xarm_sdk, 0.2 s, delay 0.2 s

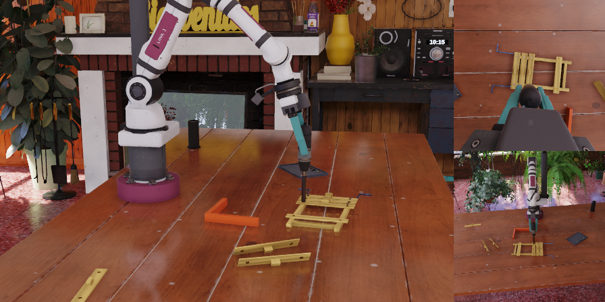R 430 -45 154, 30 -3 -95, -11 -99 0, 33. Camera 556 -1611 514, -20 95 -23, 98 20 -1
arm.set_servo_cartesian([430.0, -44.5, 153.7, 179.9, -17.5, -6.0])
arm.set_gripper_position(347)

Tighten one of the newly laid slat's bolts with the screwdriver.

arm.set_servo_cartesian([446.3, -57.1, 152.2, 184.9, -10.9, -7.2])
arm.set_gripper_position(0)
